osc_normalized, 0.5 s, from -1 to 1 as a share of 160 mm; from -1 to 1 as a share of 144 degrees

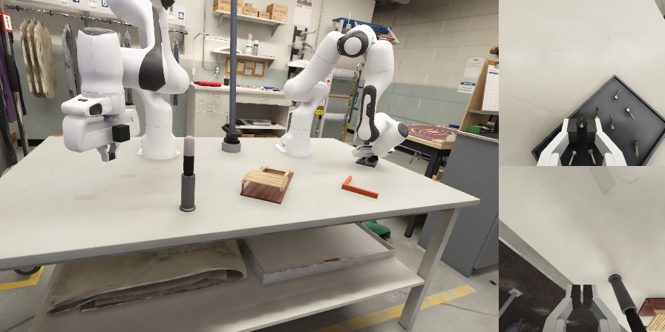R 577 -506 171, 0 1 -100, -80 60 1, 3. L 228 670 25, -71 4 -70, 6 100 0, 10. Camera 1292 -425 406, -87 36 -33, 35 93 10

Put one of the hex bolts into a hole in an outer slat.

[0.000, 0.000, 0.000, 0.000, 0.000, 0.000, 0.84, 0.000, -0.001, -0.022, 0.000, 0.000, 0.000, 0.74]
